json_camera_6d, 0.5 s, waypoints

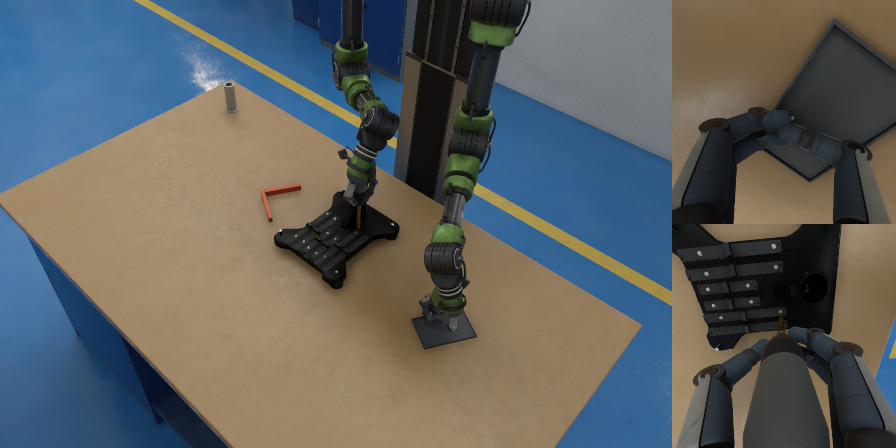R 66 -74 1685, 0 66 75, 68 -54 49, 19, tips 0 -22 144, 12 13 146, -12 14 147. L 261 254 1612, -19 54 82, 65 70 -31, 0, tips 0 3 127, 12 -3 129, -12 -2 129. Base. Camera 1330, 2 -70 -71
{"right": {"position": [0.066, -0.074, 1.685], "rotation": [-0.730, -0.514, 0.450, 0.684, -0.545, 0.486], "gripper": 0.019, "thumb": [0.000, -0.022, 0.144], "index": [0.012, 0.013, 0.146], "middle": [-0.012, 0.014, 0.147]}, "left": {"position": [0.261, 0.254, 1.612], "rotation": [0.737, -0.470, 0.485, 0.648, 0.695, -0.311], "gripper": 0.000, "thumb": [0.000, 0.003, 0.127], "index": [0.012, -0.003, 0.129], "middle": [-0.012, -0.002, 0.129]}, "base": [0.000, 0.000, 0.000]}

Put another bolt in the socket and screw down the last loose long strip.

{"right": {"position": [0.067, -0.075, 1.684], "rotation": [-0.729, -0.513, 0.453, 0.684, -0.546, 0.484], "gripper": 0.004, "thumb": [0.000, 0.000, 0.135], "index": [0.012, -0.004, 0.138], "middle": [-0.012, -0.007, 0.138]}, "left": {"position": [0.261, 0.245, 1.603], "rotation": [0.737, -0.473, 0.483, 0.647, 0.699, -0.305], "gripper": 0.000, "thumb": [0.000, -0.002, 0.125], "index": [0.012, 0.001, 0.127], "middle": [-0.012, 0.001, 0.128]}, "base": [0.000, 0.000, 0.000]}
